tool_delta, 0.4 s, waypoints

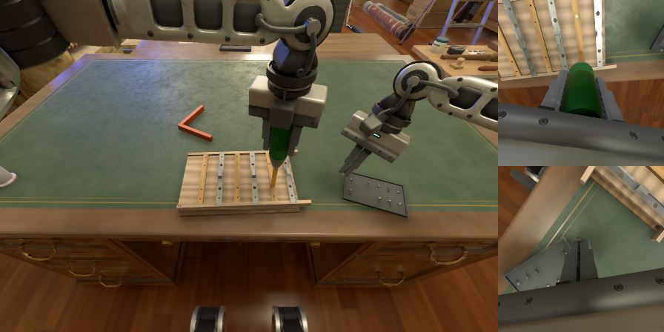R 226 372 302, -28 95 -15, -76 -13 64, 2. L 58 280 286, -1 100 0, 95 0 -31, 38. Base. Head 0 50. Camera 456, 0 77 64, 100 0 0

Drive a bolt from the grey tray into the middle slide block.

R516530502486516527498 L500500504499500501462 B500500500 E500500
